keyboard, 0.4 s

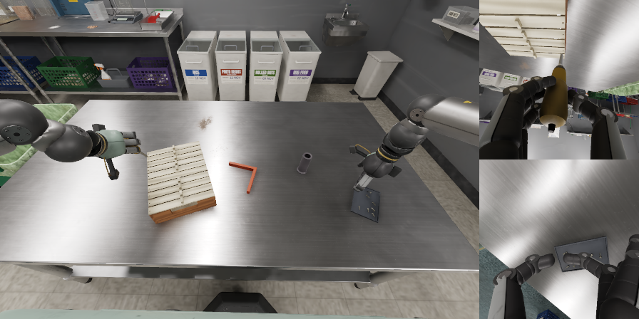R 424 568 379, -13 99 -4, 64 12 76, 11, tips 0 -15 129, 23 103 129, 0 13 130, -23 100 132. L -372 427 438, -11 71 70, -97 6 -22, 31, tips 0 20 144, 23 -14 144, 0 -28 146, -23 -17 145. Base. Camera 682, 0 75 66, 100 0 0

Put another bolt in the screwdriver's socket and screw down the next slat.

R> d75 f34 s14 e11 l5 L> x15
